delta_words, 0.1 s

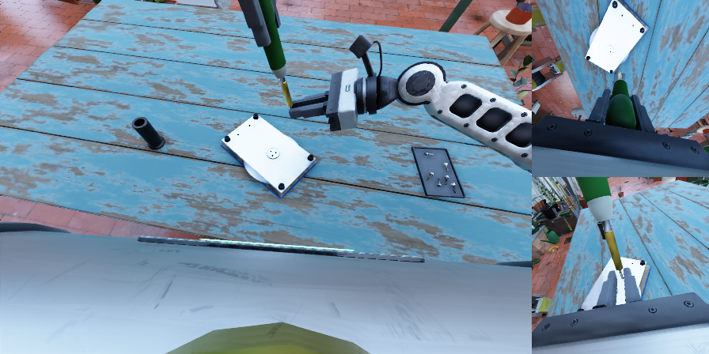R 66 316 317, -86 46 22, 25 0 97, 13. L 2 167 333, 34 94 -7, 36 -6 93, 34. Base. Head 4 64. Camera 1231, 0 90 44, 100 0 0

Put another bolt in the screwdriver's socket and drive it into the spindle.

R right 17 up 8 near 5 tipright 1 L right 1 near 3 tipaway 0 close 34 B500500500
